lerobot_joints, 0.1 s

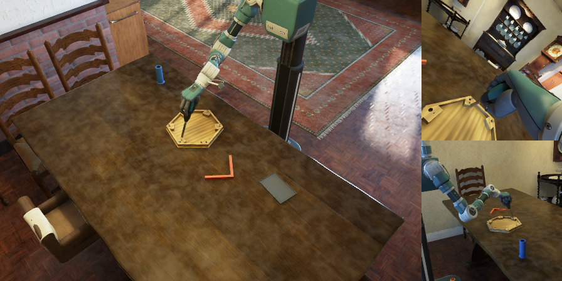R joints 26 19 -36 98 -5 -61 41, 632 -59 937, 35 0 -94, 94 3 35, 26, tips 15 25 124, 23 65 125, 6 67 125, -10 43 56, -22 42 51. Torso joints 793. Base. Camera 1360 918 2011, -46 -52 -72, -73 68 -2
{"j1.pos": 25.8, "j2.pos": 18.8, "j3.pos": -36.4, "j4.pos": 98.0, "j5.pos": -4.8, "j6.pos": -61.4, "j7.pos": 40.8, "grip.pos": 27, "thumb_x.pos": 15.0, "thumb_y.pos": 25.0, "thumb_z.pos": 124.1, "index_x.pos": 23.3, "index_y.pos": 65.1, "index_z.pos": 125.3, "middle_x.pos": 6.3, "middle_y.pos": 66.8, "middle_z.pos": 124.9, "ring_x.pos": -9.9, "ring_y.pos": 43.3, "ring_z.pos": 55.7, "little_x.pos": -21.9, "little_y.pos": 42.0, "little_z.pos": 50.6, "t1.pos": 793.5, "forward.pos": 0.0, "left.pos": 0.0, "turn_left.pos": 0.0}

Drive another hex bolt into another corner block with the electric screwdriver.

{"j1.pos": 31.1, "j2.pos": 20.0, "j3.pos": -38.4, "j4.pos": 96.3, "j5.pos": 3.0, "j6.pos": -66.0, "j7.pos": 35.1, "grip.pos": 11, "thumb_x.pos": 17.3, "thumb_y.pos": 55.0, "thumb_z.pos": 113.2, "index_x.pos": 20.9, "index_y.pos": 50.9, "index_z.pos": 120.1, "middle_x.pos": 5.3, "middle_y.pos": 51.1, "middle_z.pos": 117.8, "ring_x.pos": -9.9, "ring_y.pos": 43.4, "ring_z.pos": 55.6, "little_x.pos": -21.5, "little_y.pos": 42.0, "little_z.pos": 50.6, "t1.pos": 792.6, "forward.pos": 0.1, "left.pos": 0.0, "turn_left.pos": 0.0}
